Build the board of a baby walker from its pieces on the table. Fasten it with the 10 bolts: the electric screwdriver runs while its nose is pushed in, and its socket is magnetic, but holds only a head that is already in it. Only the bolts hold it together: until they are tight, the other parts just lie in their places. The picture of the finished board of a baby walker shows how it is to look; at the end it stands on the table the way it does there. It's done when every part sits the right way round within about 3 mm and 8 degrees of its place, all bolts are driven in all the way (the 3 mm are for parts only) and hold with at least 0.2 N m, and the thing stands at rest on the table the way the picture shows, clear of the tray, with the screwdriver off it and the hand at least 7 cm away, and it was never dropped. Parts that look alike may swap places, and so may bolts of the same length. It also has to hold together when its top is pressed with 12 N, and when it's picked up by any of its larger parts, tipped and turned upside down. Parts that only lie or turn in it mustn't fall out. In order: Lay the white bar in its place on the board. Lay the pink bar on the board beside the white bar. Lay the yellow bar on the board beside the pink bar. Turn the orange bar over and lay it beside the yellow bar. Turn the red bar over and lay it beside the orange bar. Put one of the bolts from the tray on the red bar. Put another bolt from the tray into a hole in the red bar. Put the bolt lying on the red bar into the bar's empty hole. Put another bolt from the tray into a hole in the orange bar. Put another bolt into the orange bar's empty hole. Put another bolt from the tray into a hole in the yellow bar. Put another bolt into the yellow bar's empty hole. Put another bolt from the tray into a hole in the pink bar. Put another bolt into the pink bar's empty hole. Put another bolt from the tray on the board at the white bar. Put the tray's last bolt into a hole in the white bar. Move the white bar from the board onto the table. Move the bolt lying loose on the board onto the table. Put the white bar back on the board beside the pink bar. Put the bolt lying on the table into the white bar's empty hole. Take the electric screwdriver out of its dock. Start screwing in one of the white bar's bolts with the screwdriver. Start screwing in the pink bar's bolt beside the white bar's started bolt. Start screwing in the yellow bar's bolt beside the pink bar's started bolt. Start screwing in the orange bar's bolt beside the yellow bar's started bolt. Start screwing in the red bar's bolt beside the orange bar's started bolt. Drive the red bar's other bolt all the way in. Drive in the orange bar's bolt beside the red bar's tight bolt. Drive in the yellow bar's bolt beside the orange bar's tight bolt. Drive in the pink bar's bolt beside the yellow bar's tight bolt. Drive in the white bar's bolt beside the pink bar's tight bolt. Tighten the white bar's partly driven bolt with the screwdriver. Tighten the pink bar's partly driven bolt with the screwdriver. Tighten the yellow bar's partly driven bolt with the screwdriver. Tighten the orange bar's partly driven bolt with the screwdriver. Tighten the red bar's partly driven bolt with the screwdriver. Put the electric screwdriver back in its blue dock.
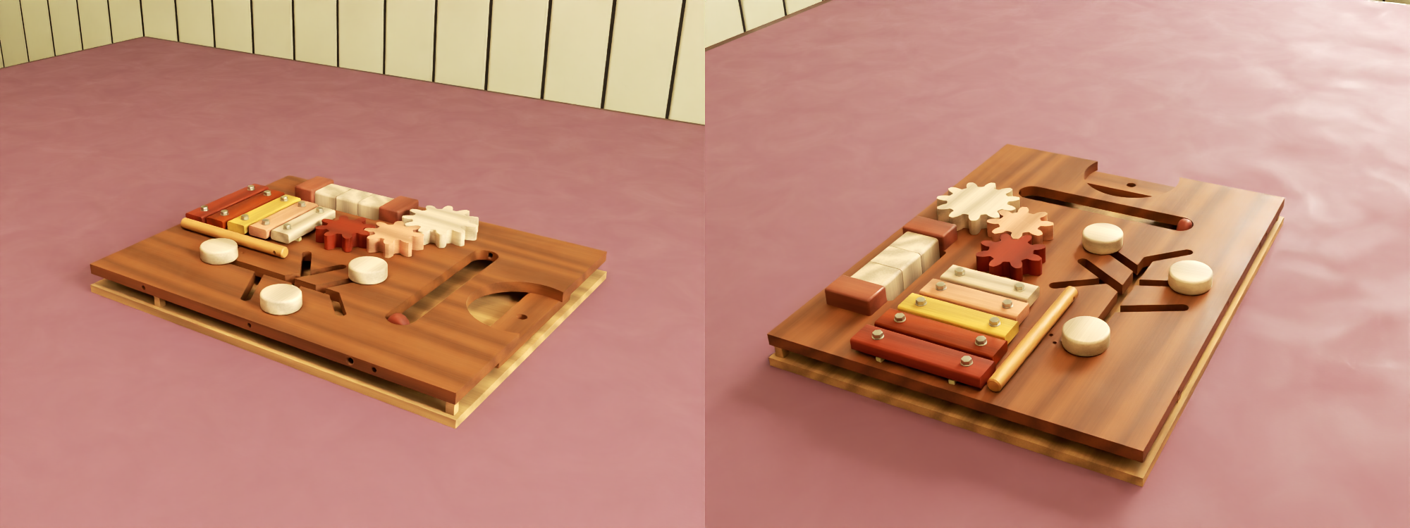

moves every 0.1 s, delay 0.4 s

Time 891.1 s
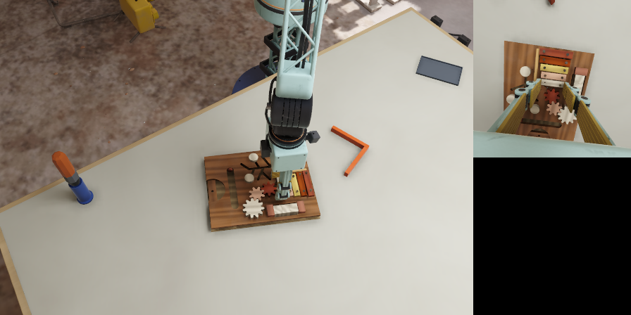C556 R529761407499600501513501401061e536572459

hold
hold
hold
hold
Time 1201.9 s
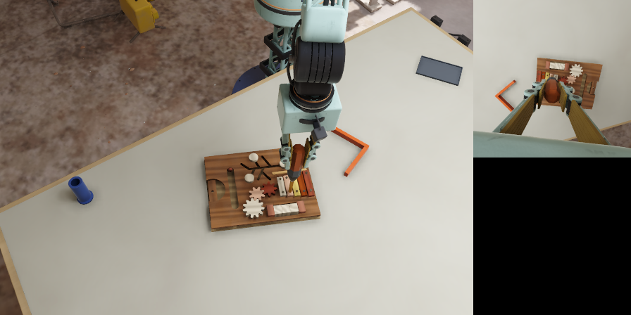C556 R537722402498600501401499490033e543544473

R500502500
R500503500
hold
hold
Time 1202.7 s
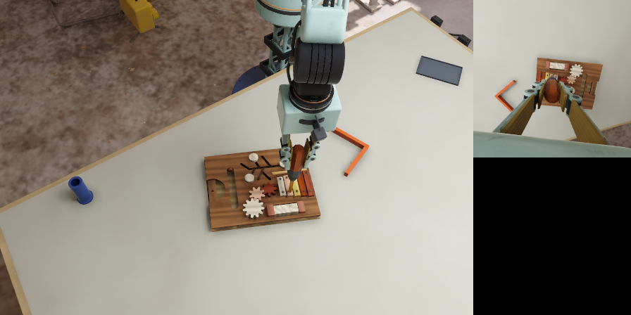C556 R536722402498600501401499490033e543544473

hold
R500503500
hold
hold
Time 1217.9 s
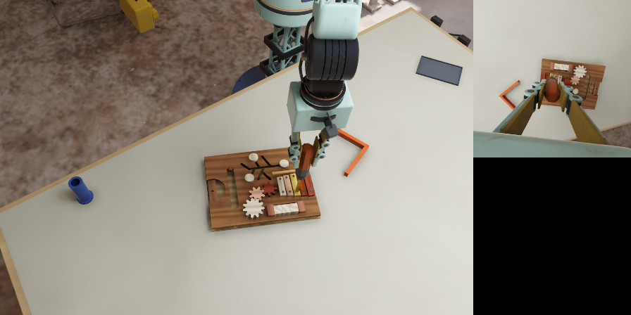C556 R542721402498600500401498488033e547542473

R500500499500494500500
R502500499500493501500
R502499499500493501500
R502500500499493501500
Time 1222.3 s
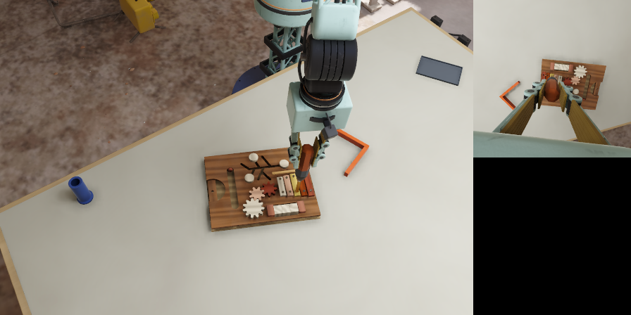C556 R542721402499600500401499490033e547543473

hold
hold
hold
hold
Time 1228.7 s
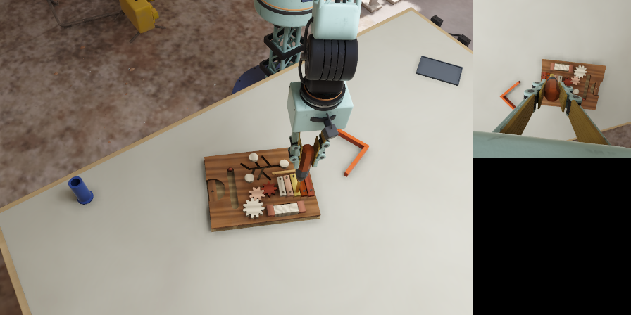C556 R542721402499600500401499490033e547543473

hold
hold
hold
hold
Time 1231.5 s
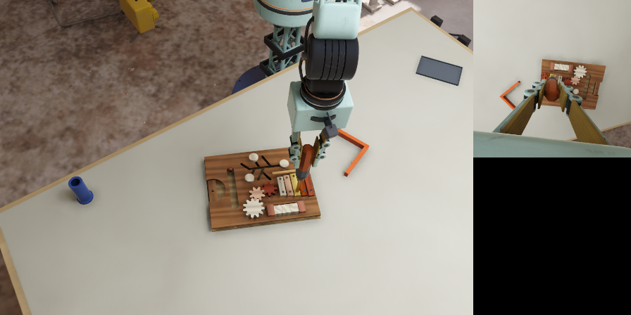C556 R542720402498600500401498490033e547542473

hold
hold
hold
hold
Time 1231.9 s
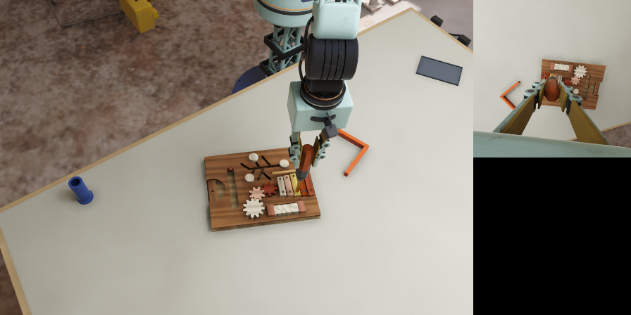C556 R542720402499600500401499490033e547542473

hold
hold
hold
hold
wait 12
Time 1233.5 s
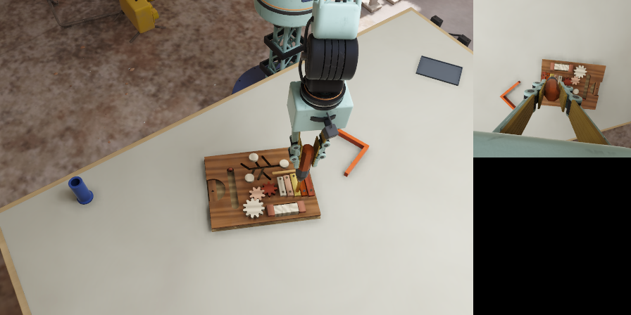C556 R542720402499600500401499490033e547542473

hold
hold
hold
hold
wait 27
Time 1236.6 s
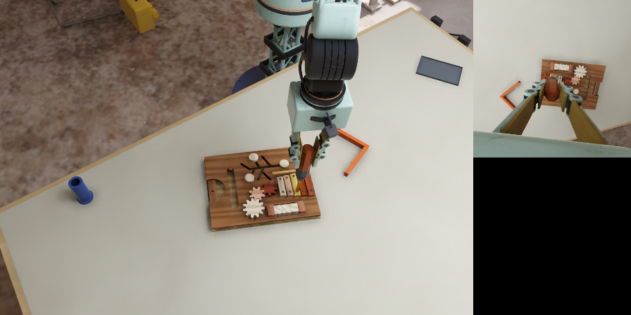C556 R542720402499600500401499490033e547542473

hold
hold
hold
hold
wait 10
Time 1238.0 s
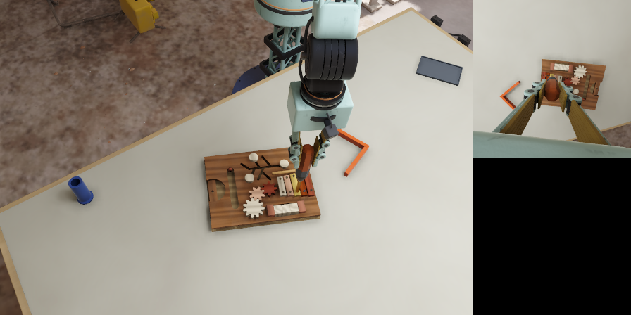C556 R542720402499600500401499490033e547542473

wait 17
R500499500
hold
R500499500
hold
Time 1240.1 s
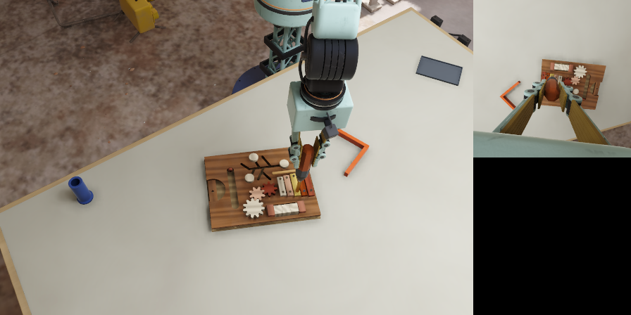C556 R542720402499600500401499490033e547542473

hold
hold
hold
hold
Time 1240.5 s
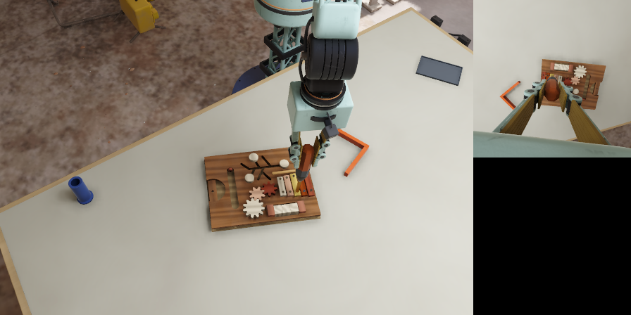C556 R542720402498600500401498490033e547542474

hold
hold
hold
hold
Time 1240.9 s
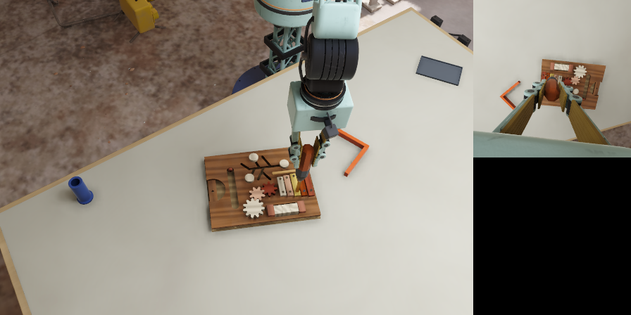C556 R542720402498600500401498490033e547542474

hold
hold
hold
hold
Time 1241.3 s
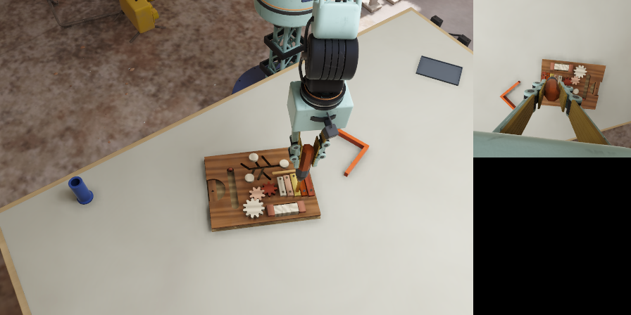C556 R542720402498600500401498490033e547542474

hold
hold
hold
hold
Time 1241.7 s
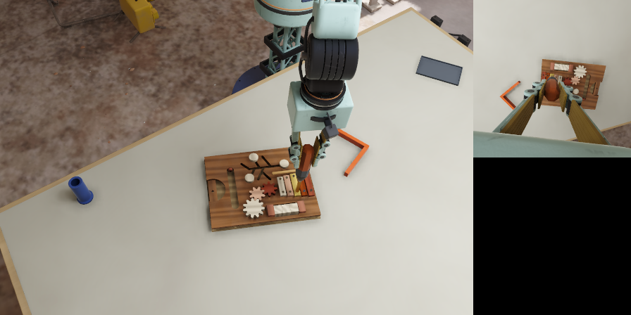C556 R542720402498600500401499490033e547542474

hold
hold
hold
hold
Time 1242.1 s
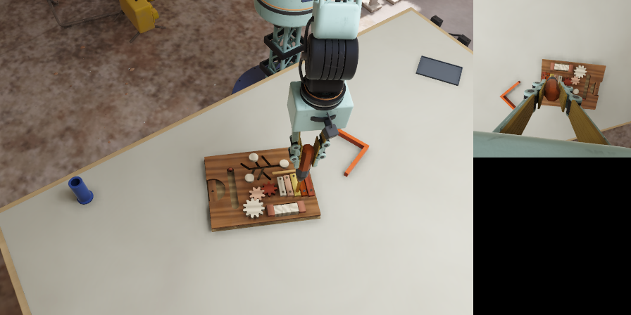C556 R542720402498600500401499490033e547542473

hold
hold
hold
hold
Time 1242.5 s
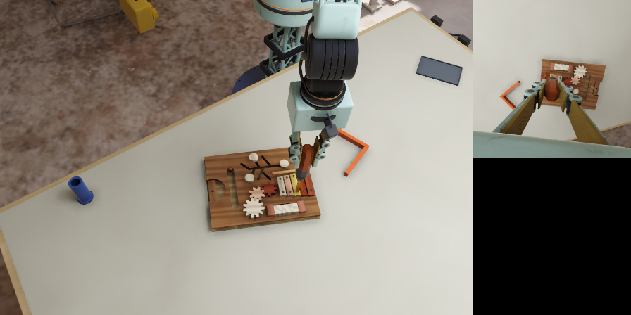C556 R542720402498600500401499490033e547542474

hold
hold
hold
hold
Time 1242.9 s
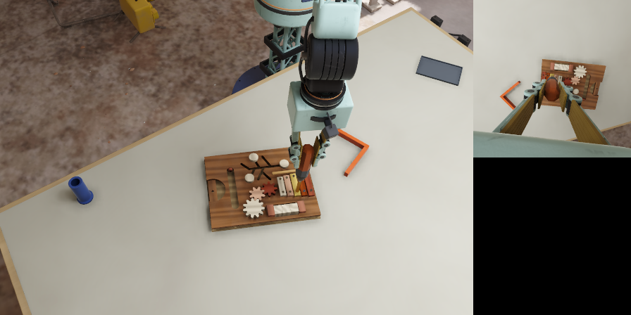C556 R542720402498600500401498490033e547542474

hold
hold
hold
hold
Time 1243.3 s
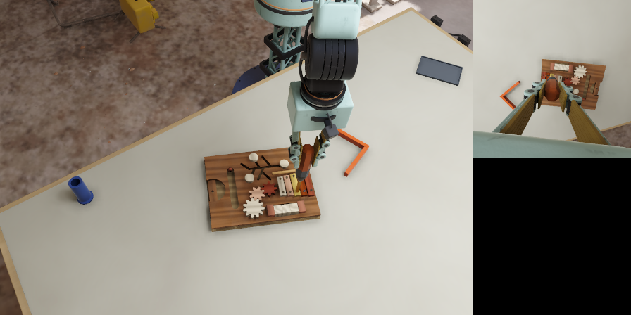C556 R542720402498600500401499490033e547542473

hold
hold
hold
hold
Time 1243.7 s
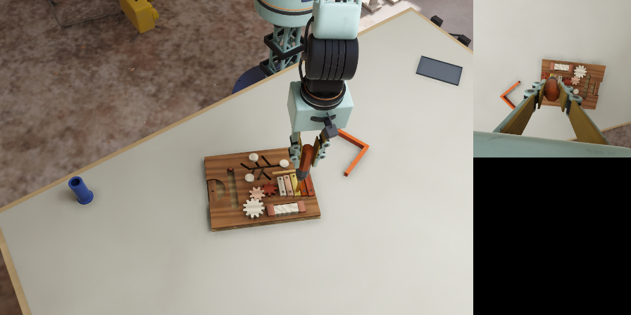C556 R542720402498600500401499490033e547542474

hold
hold
hold
hold
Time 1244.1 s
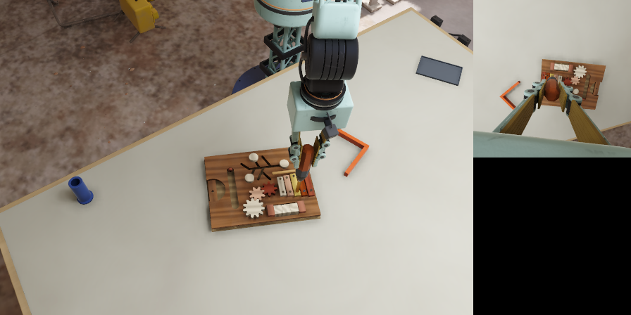C556 R542720402498600500401498490033e547542474

hold
hold
hold
hold
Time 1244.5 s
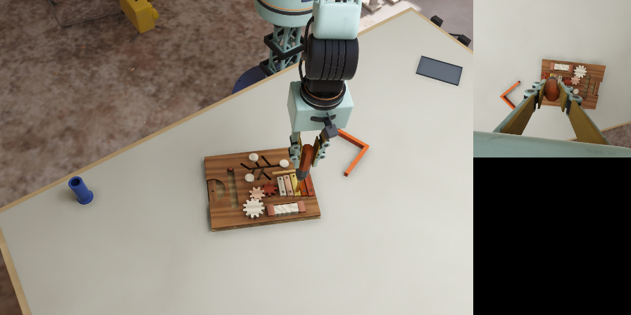C556 R542720402498600500401499490033e547542474

hold
hold
hold
hold
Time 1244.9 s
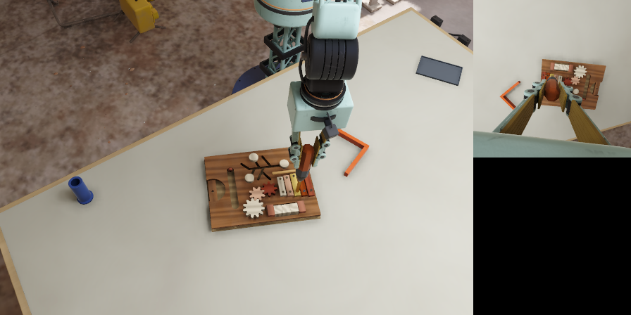C556 R542720402499600500401499490033e547542474

hold
hold
hold
hold
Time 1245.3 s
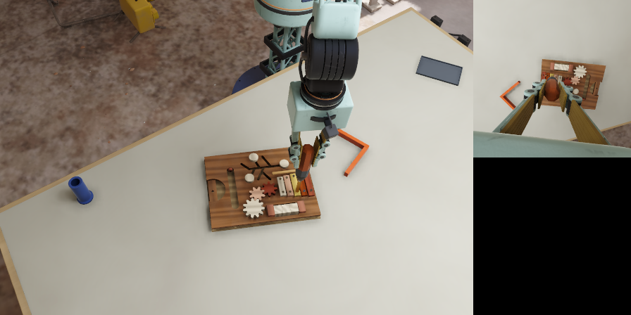C556 R542720402498600500401498490033e547542474

hold
hold
hold
hold
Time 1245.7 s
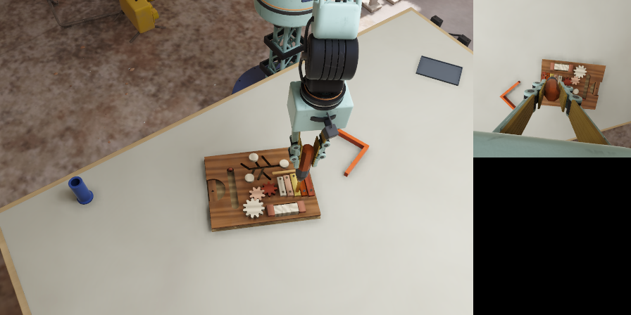C556 R542720402499600500401499490033e547542474

hold
hold
hold
hold
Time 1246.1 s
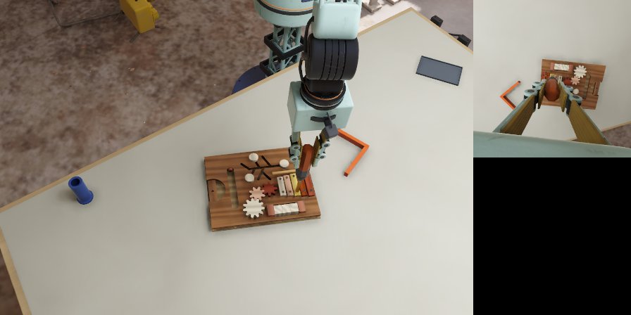C556 R542720402498600500401498490033e547542474

hold
hold
hold
hold
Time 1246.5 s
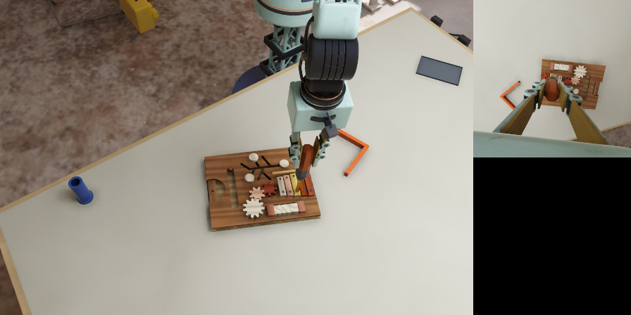C556 R542720402498600500401499490033e547542474

hold
hold
hold
hold
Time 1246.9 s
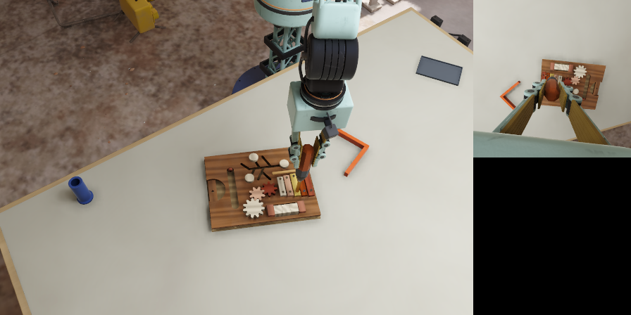C556 R542720402498600500401499490033e547542474

hold
hold
hold
hold
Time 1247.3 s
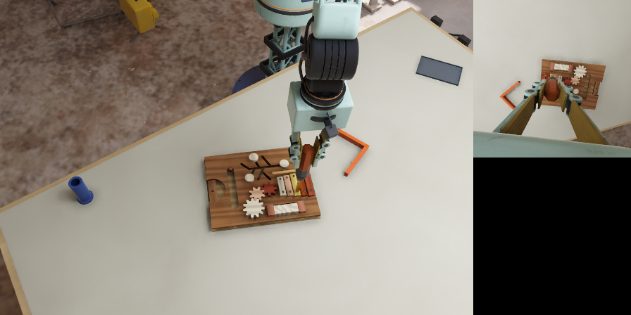C556 R542720402498600500401498490033e547542474

hold
hold
hold
hold
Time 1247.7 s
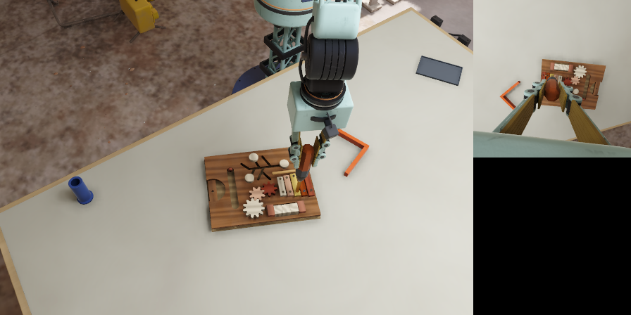C556 R542720402498600500401498490033e547542474

hold
hold
hold
hold
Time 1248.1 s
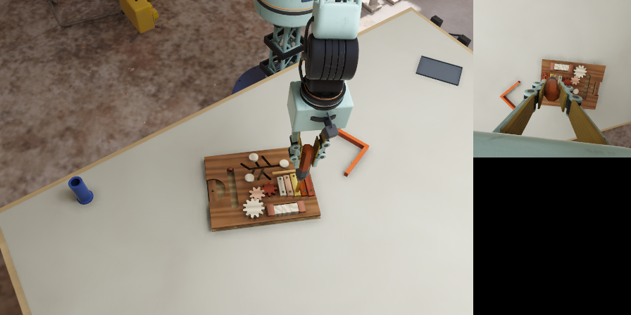C556 R542720402498600500401498490033e547542474

hold
hold
hold
hold
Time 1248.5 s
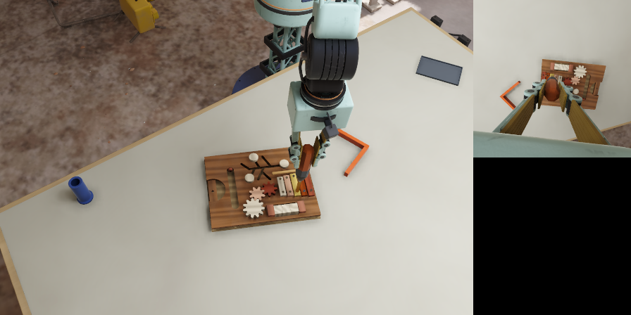C556 R542720402498600500401498490033e547542474

hold
hold
hold
hold
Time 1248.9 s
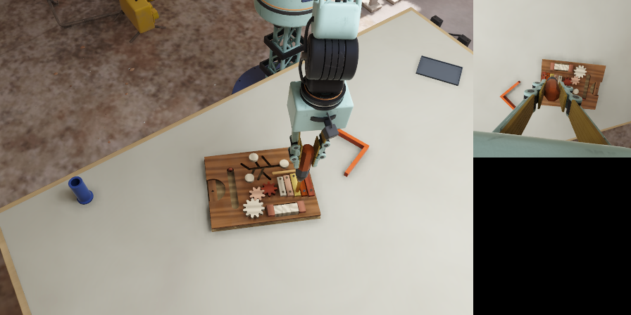C556 R542720402498600500401499490033e547542473

hold
hold
hold
hold
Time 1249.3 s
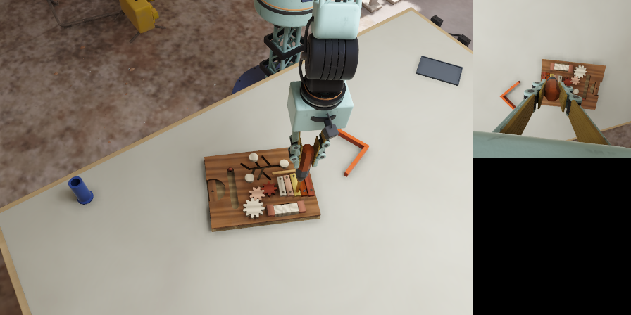C556 R542720402498600500401499490033e547542474

hold
hold
hold
hold
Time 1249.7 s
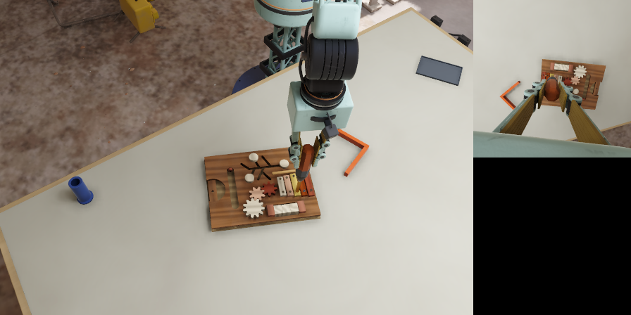C556 R542720402498600500401498490033e547542474

hold
hold
hold
hold
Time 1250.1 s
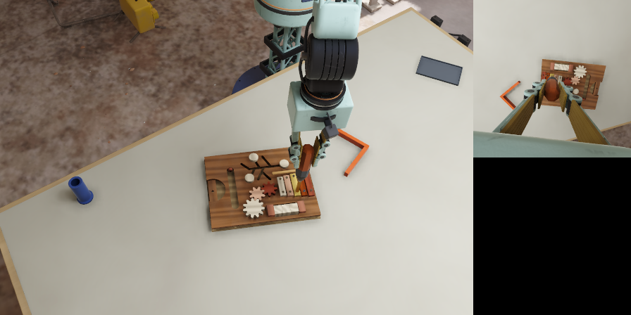C556 R542720402498600500401498490033e547542474

hold
hold
hold
hold
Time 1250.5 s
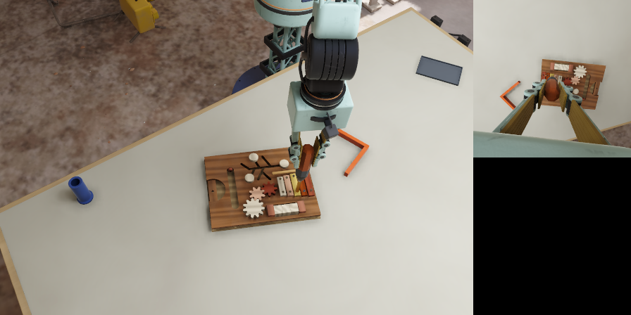C556 R542720402498600500401498490033e547542474

hold
hold
hold
hold
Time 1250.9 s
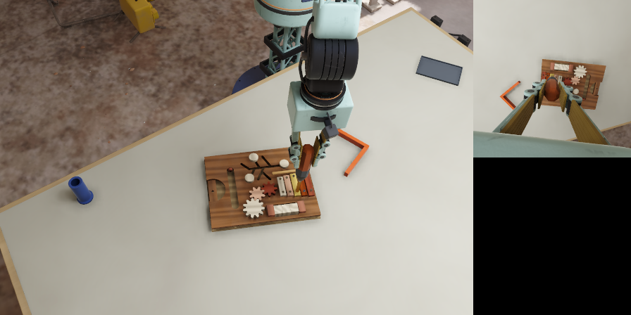C556 R542720402498600500401499490033e547542474

hold
hold
hold
hold
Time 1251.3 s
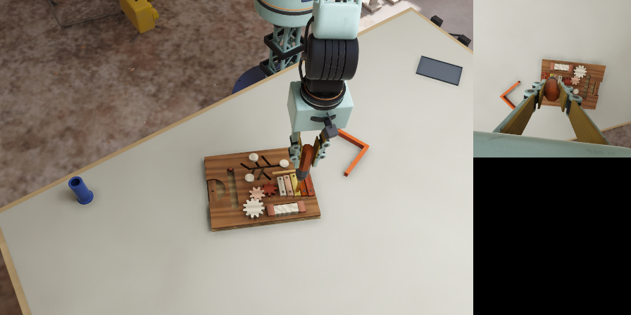C556 R542720402498600500401498490033e547542474

hold
hold
hold
hold
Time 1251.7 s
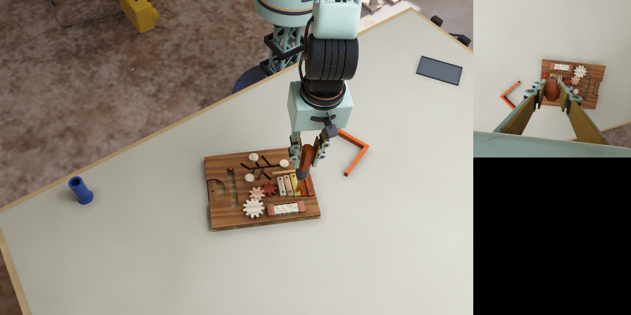C556 R542720402498600500401499490033e547542474

hold
hold
hold
hold
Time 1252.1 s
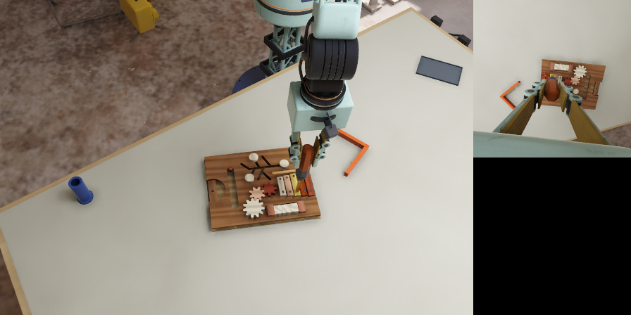C556 R542720402498600500401498490033e547542474

hold
hold
hold
hold
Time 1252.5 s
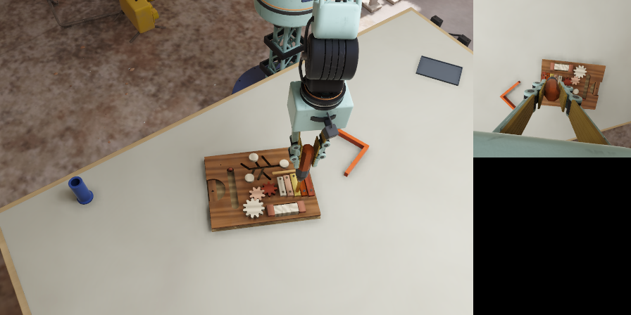C556 R542720402498600500401498490033e547542474

hold
hold
hold
hold
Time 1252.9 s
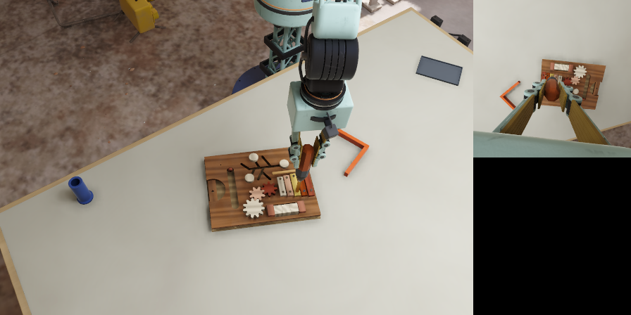C556 R542720402498600500401498490033e547542474

hold
hold
hold
hold
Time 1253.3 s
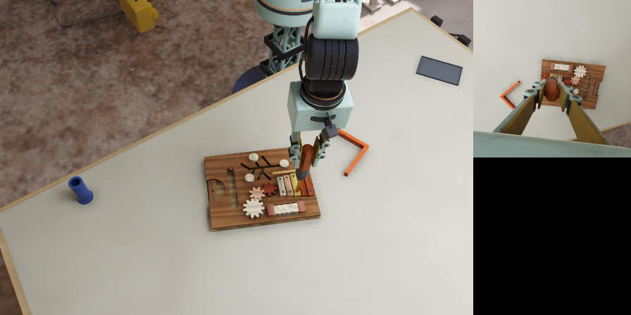C556 R542720402498600500401498490033e547542474

hold
hold
hold
hold
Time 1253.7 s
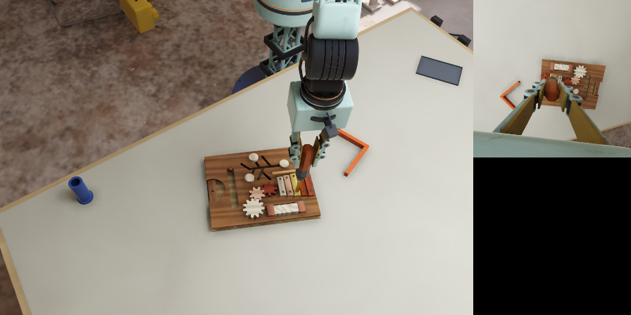C556 R542720402498600500401498490033e547542474

hold
hold
hold
hold
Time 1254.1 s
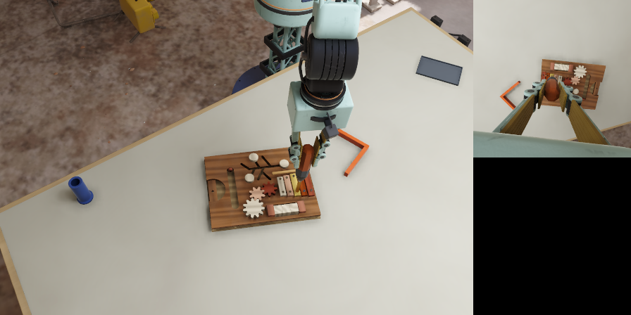C556 R542720402498600500401498490033e547542474

hold
hold
hold
hold
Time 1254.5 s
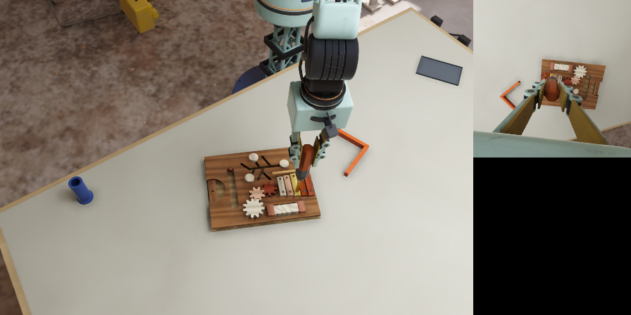C556 R542720402498600500401498490033e547542474

hold
hold
hold
hold
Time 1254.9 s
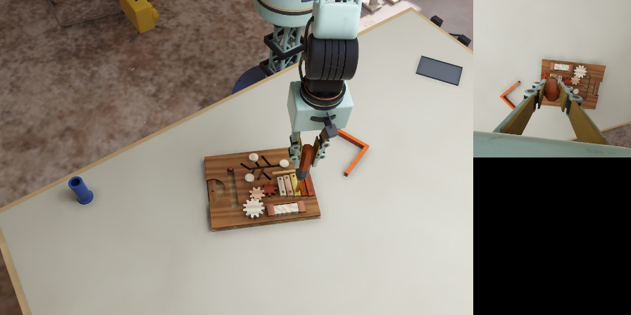C556 R542720402498600500401499490033e547542474

hold
hold
hold
hold
